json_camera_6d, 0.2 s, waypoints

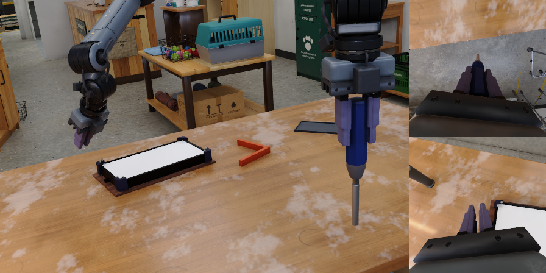R -348 14 1341, -38 67 64, 63 -32 71, 12. L 237 -3 741, 10 94 34, 99 -11 3, 30. Base. Camera 583, -10 -93 -35
{"right": {"position": [-0.348, 0.014, 1.341], "rotation": [-0.676, -0.671, 0.303, 0.632, -0.318, 0.707], "gripper": 0.012}, "left": {"position": [0.237, -0.003, 0.741], "rotation": [-0.066, -0.332, 0.941, 0.993, -0.113, 0.030], "gripper": 0.030}, "base": [0.000, 0.000, 0.000]}

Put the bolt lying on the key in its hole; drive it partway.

{"right": {"position": [-0.345, 0.015, 1.342], "rotation": [-0.678, -0.670, 0.303, 0.632, -0.321, 0.706], "gripper": 0.012}, "left": {"position": [0.239, -0.004, 0.740], "rotation": [-0.066, -0.332, 0.941, 0.993, -0.115, 0.029], "gripper": 0.000}, "base": [0.003, -0.001, 0.007]}
